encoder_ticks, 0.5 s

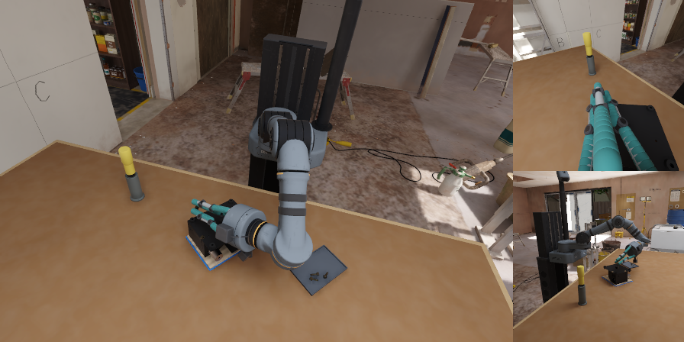R joints -5 -11 58 79 -96 129 64, 535 -123 152, -37 -89 -27, -80 16 58, 15. Torso joints 640. Base. Camera 998 124 704, -76 -16 -63, -26 96 8
1988,1923,2713,2944,954,3513,2780,15,640,0,0,2048

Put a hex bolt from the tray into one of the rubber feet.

2001,1921,2787,2934,925,3515,2904,9,640,0,0,2048
